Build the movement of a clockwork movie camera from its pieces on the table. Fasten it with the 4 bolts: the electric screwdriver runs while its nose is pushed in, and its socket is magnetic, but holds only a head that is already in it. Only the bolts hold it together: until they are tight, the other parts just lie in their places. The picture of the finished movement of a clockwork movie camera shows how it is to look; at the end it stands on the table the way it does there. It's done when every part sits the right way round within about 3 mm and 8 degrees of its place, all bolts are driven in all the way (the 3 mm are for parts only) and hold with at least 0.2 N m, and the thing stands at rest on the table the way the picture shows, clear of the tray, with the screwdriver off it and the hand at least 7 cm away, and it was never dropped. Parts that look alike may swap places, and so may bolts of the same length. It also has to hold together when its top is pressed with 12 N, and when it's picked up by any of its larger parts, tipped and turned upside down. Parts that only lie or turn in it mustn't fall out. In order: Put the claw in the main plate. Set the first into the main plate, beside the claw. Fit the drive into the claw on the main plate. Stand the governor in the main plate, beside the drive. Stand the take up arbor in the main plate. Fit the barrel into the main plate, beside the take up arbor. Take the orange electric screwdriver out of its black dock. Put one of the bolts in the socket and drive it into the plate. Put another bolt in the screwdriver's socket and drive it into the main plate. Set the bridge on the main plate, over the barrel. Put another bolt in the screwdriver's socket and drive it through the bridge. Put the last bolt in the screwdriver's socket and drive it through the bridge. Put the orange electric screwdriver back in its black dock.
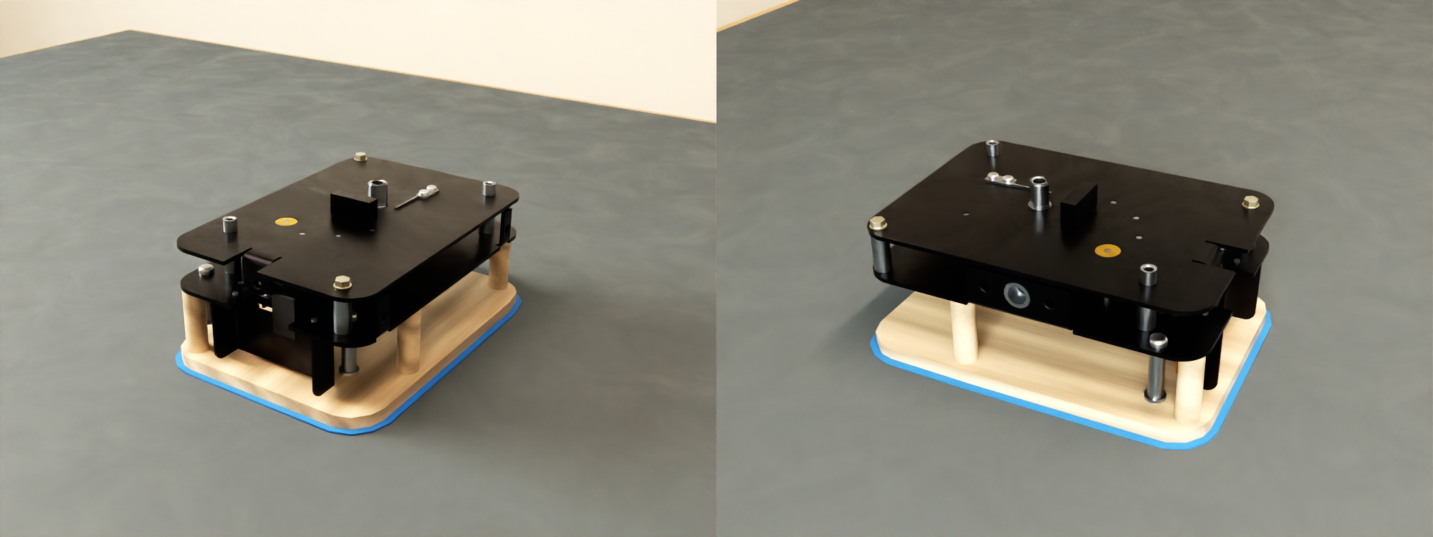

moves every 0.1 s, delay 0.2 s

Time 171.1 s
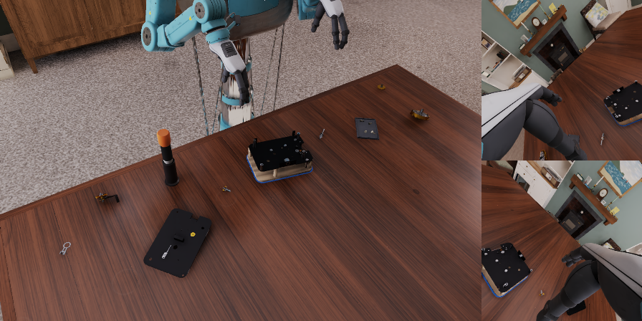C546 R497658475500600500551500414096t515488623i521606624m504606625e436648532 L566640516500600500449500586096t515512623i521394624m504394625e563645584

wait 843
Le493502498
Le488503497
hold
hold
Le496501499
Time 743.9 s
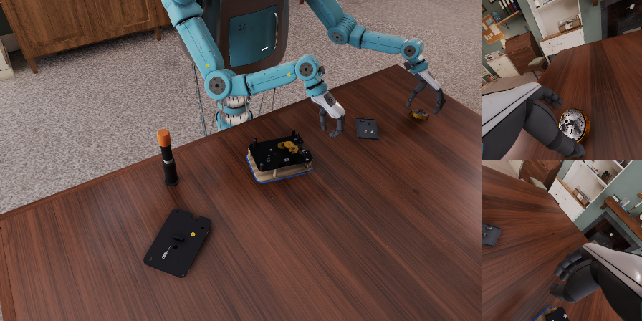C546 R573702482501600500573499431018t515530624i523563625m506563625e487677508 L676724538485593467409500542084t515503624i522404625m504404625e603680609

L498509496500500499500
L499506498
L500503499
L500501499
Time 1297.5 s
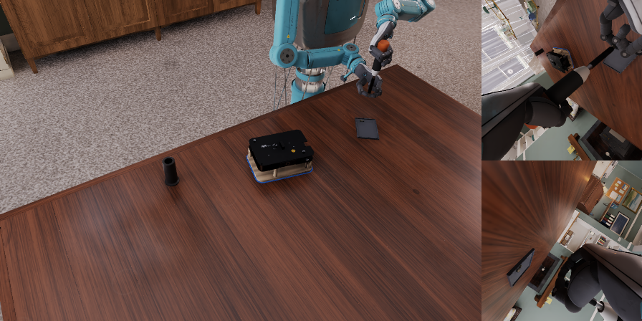C546 R622712541471521406595498470000t518538606i520551608m506545564e543691579 L628668529541527413591476535000t536435602i519466573m506466572e681664626

Lt498494497
R500498500 Lm501491480
hold
hold
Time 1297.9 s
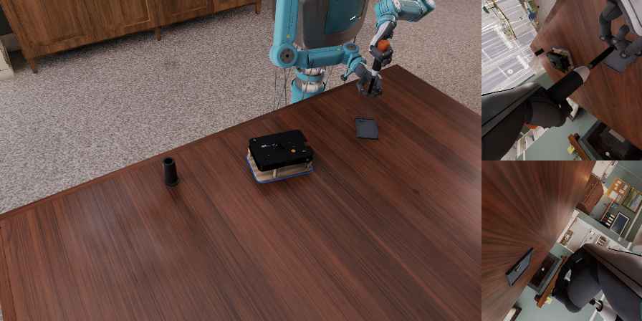C546 R622712541471521406595498470000t518538606i520551608m506545564e543691579 L628668529541527413591476535000t537435602i519466573m506466572e681664626

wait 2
R499499500 Lm500491480
hold
L500500500
R501500500
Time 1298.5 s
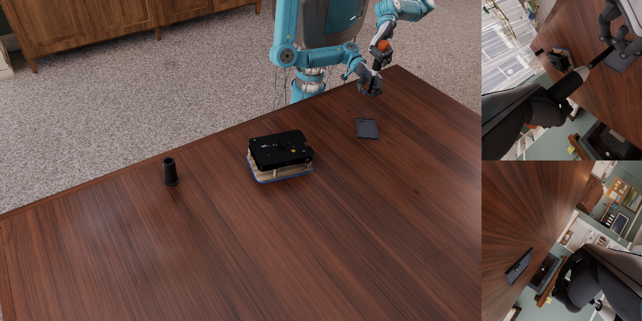C546 R622711541471521406595498470000t518538606i520552608m506545564e543691579 L628668529541527413591476535000t537435602i519466573m505466572e681663626

hold
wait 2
R500499501
hold
R500500501 Lt497494496
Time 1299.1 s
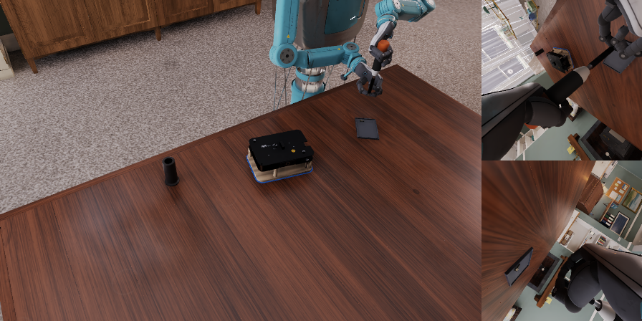C546 R622711541471521406595498470000t518538606i520552608m506545564e543691579 L628668529541527413591476535000t537435602i519466573m505466572e681663626

R500500500
R500501500
R500502500
hold
Lm501491481
hold
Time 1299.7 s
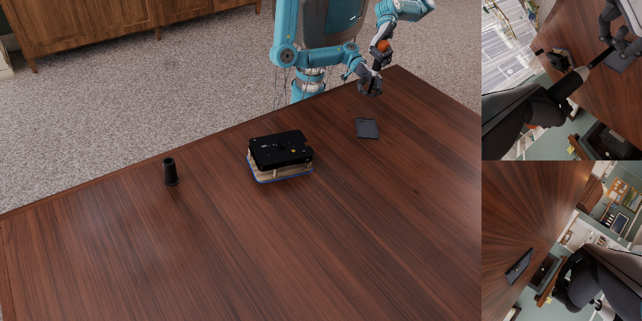C546 R622712541471521406595498470000t518538606i520552608m506545564e543691579 L628669529541527413591476535000t537435601i519466573m505466572e681664626

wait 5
Re493525578
hold
R493503499t500503498 L499499502
R497501499499500500500t500501499i500499499
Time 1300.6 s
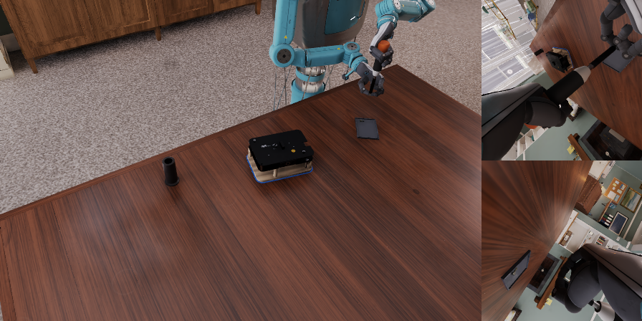C546 R623712541471522407595498470000t518537606i520551608m506545564e542697597 L628669529541527413591475535000t537435601i519466573m505466572e681663626

Rt500499500i500501500 Li502487483
Rt500498500
Rt500497500i500502500
Ri500503500
